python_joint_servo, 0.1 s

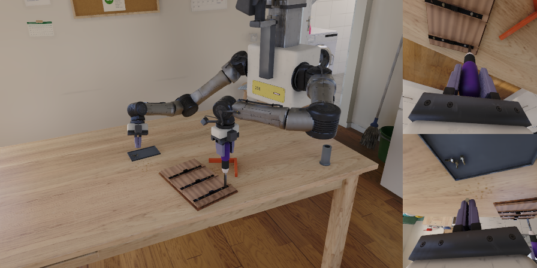R joints 47 26 -24 69 56 -84 122, 678 -270 82, 30 41 -86, -92 36 -15, 2. L joints 84 42 -84 104 86 -92 -27, 522 191 189, 2 -1 -100, -100 -2 -2, 34. Torso joints 434. Base. Camera 1193 999 763, -52 -74 -43, -81 59 -4
right.servo_j([0.819, 0.449, -0.422, 1.212, 0.981, -1.466, 2.137])
right.gripper.move(0.002)
left.servo_j([1.474, 0.740, -1.468, 1.819, 1.505, -1.612, -0.475])
left.gripper.move(0.034)
torso.move(0.434)
base.move(0.000, 0.000, 0.000)

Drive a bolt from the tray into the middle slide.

right.servo_j([0.817, 0.470, -0.476, 1.322, 0.911, -1.480, 2.123])
right.gripper.move(0.009)
left.servo_j([1.466, 0.775, -1.471, 1.912, 1.440, -1.581, -0.419])
left.gripper.move(0.001)
